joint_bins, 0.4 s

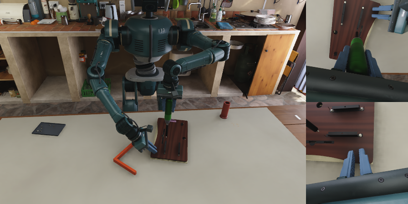R joints 69 14 -101 46 -49 49 -81, 567 -17 791, 0 65 -76, 100 -1 0, 12. L joints 92 20 -94 85 -88 86 52, 492 56 978, 0 0 -100, -21 -98 0, 33. Torso joints 421. Base. Camera 1277 -111 1543, -83 10 -55, 10 99 2

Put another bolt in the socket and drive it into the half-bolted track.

128 128 128 128 128 128 128 27 127 125 127 122 126 127 125 0 128 128 128 128
